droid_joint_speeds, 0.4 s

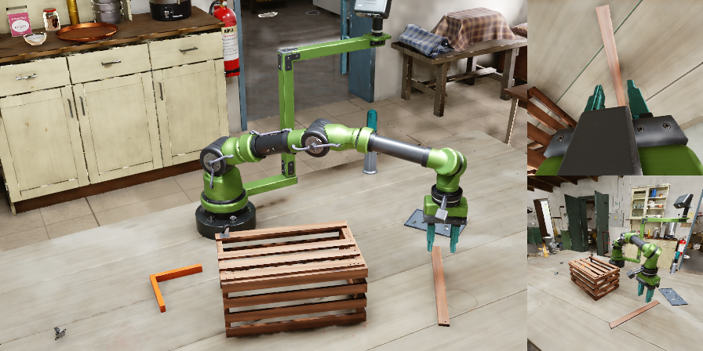R joints -35 65 8 33 -37 99 -136, 479 364 93, -1 0 -100, 57 82 0, 42. Camera 1514 -548 981, -81 36 -46, 42 90 -4

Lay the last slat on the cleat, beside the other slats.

[0.01, 0.02, 0.03, 0.12, 0.05, -0.18, 0.10, 0.56]
